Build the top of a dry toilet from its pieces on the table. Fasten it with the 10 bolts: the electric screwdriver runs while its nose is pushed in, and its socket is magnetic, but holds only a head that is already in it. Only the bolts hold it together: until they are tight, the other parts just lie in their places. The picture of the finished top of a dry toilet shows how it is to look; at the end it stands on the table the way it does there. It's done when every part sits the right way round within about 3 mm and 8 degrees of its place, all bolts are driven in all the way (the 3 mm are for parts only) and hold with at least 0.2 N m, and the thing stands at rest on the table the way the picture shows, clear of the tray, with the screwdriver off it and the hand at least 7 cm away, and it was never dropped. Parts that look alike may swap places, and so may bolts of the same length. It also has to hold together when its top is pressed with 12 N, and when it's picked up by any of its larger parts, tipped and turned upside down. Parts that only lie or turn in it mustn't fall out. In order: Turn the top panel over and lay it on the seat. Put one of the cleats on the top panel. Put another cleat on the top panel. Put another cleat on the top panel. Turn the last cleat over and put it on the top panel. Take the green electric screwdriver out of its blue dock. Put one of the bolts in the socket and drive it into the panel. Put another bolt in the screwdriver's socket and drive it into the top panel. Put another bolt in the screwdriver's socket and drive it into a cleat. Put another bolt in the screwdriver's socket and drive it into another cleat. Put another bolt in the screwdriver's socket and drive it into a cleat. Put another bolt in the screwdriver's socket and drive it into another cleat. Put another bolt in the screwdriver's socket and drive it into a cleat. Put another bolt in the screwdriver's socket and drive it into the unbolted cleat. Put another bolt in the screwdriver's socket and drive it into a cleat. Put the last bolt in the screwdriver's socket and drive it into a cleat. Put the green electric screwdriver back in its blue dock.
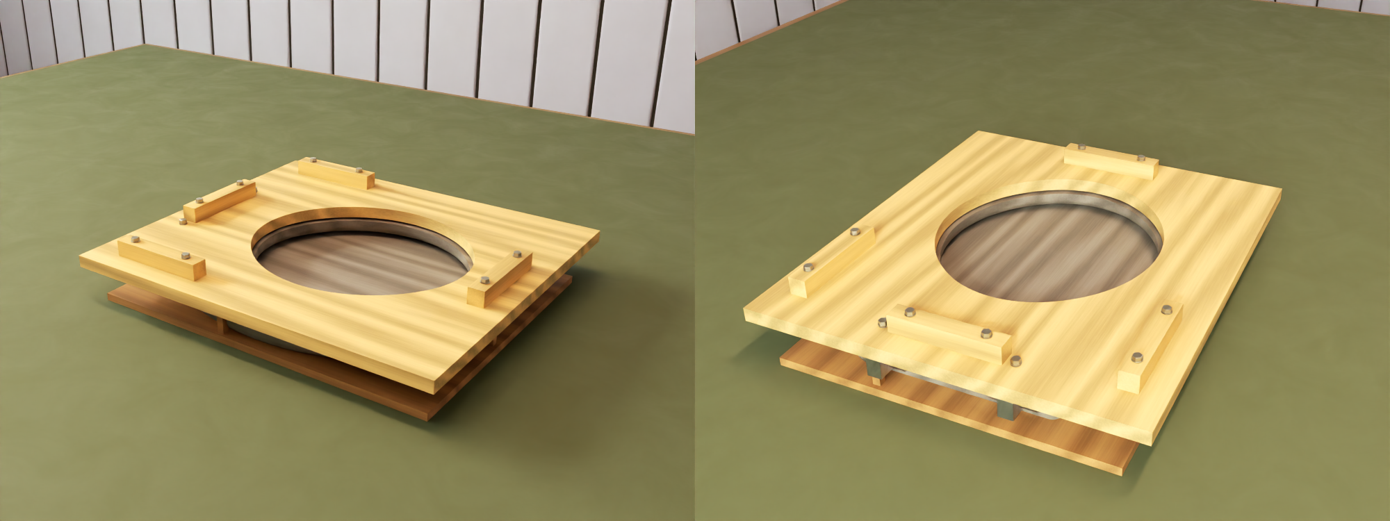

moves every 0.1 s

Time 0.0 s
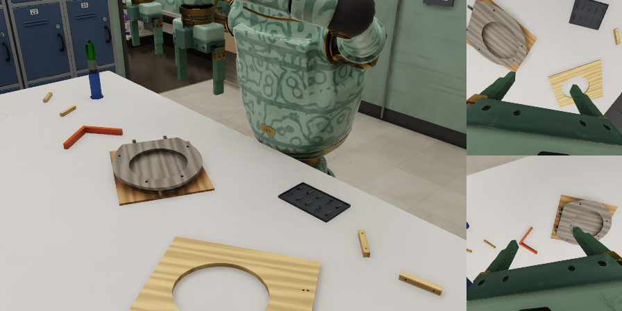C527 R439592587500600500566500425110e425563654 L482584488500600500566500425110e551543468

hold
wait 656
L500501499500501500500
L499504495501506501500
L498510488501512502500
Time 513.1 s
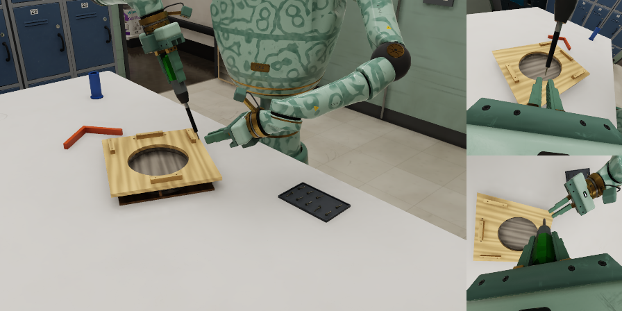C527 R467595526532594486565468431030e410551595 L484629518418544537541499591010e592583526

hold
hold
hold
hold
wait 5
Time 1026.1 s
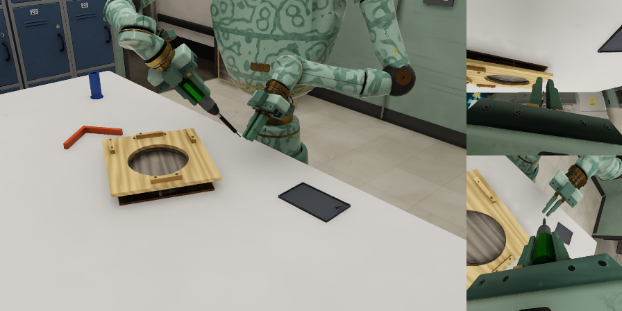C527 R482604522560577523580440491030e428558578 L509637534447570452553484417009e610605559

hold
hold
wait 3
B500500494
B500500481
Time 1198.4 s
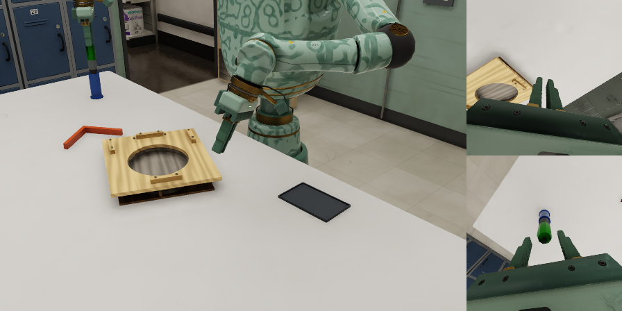C527 R372611678500600500517500401052e430538718 L492619480460590485466470411009e584568501

R500465500
R500473500
R500482500
R500491500
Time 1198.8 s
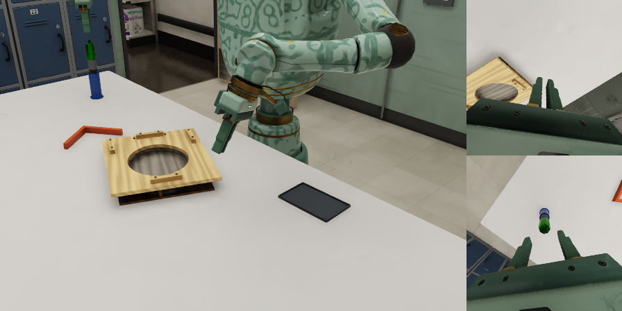C527 R372599678500600500517500402052e432537719 L492619480460590485466470411009e584568501

hold
hold
hold
hold
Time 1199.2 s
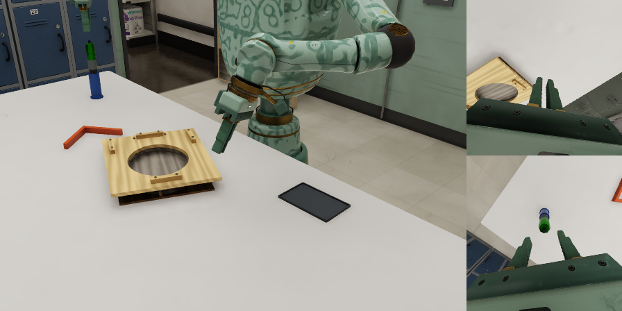C527 R372599678500600500517500402052e431537719 L492619480460590485466470411009e584568501

hold
hold
hold
hold
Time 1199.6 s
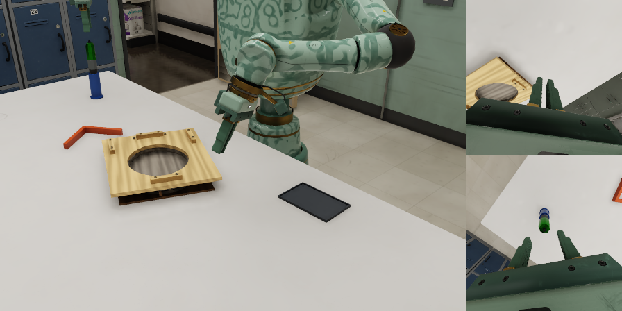C527 R372599678500600500517500402052e431537719 L492619480460590485466470411009e584568501

done
